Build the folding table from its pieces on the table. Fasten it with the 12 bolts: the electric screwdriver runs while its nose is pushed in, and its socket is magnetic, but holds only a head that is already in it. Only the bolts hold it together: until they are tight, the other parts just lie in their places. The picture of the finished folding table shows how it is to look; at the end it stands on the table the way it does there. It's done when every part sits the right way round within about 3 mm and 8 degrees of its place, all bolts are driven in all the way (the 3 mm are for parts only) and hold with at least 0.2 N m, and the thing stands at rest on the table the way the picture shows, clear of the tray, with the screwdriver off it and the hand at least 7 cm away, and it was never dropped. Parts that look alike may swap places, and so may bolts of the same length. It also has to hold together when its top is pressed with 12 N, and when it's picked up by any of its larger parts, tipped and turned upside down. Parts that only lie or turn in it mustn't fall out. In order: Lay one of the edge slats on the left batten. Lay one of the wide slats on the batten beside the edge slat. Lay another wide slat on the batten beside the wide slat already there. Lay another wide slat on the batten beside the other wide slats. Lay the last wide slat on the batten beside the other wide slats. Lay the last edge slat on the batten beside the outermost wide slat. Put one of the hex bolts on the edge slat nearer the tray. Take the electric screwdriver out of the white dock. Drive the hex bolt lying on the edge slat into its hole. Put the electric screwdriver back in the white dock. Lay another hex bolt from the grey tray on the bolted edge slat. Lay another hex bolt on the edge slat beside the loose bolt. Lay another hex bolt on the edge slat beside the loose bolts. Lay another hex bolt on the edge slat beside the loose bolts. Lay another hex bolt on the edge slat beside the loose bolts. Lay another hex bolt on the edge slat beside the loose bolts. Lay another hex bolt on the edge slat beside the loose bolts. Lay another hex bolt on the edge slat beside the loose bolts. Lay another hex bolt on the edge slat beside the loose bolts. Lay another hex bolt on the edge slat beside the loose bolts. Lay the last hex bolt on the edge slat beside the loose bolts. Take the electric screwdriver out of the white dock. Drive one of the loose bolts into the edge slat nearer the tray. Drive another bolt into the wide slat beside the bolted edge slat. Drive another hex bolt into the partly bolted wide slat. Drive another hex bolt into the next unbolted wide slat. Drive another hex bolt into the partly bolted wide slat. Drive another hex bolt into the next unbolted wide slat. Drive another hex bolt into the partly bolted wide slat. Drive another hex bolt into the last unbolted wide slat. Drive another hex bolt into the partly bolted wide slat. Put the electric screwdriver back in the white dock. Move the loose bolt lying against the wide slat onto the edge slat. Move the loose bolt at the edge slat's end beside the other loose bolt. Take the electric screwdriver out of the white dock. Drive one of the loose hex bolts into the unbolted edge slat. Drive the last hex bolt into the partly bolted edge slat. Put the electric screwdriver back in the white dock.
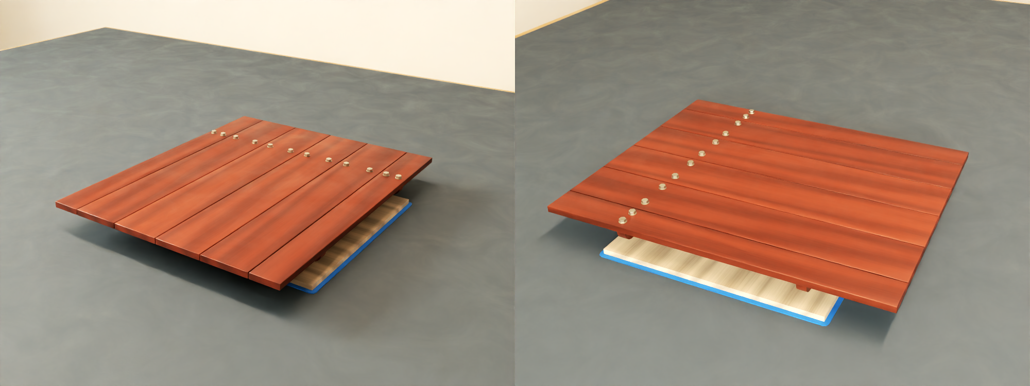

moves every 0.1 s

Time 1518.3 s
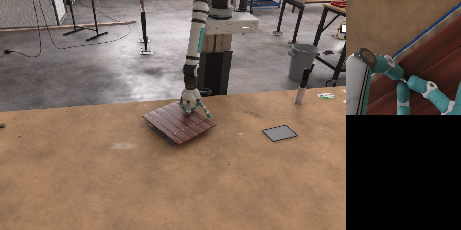C534 R523710562502600501418503443010t500487632i612464629m508511633r492510632l388463629e539556605

Rt500505500m497496500r503496500
Rt500505500m500501500r500501500
Rt500500499m499500500r501500500
Rt500501498i499500501m498498498r502499498l501500501
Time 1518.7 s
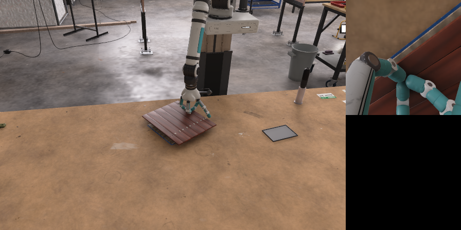C534 R523710563502600501418503443005t500491633i612464629m507509633r493509633l387463629e539556605

R500500501t500501498i497501503m497497498r503497498l504501504
Rt500502498i496501504l505502505
Ri494502505l506502505
Ri494502505r502499499l505502504
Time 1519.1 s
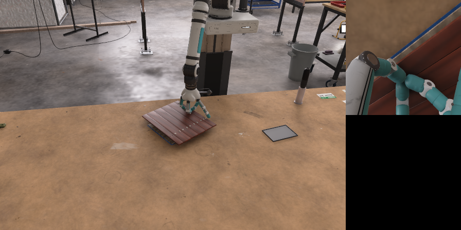C534 R523710563502600501418503443003t500491631i608465633m507507632r493507632l392465634e539556605

Ri494502505m497500499l505501504
Ri494502504l505502504
hold
Ri497501502l502501501
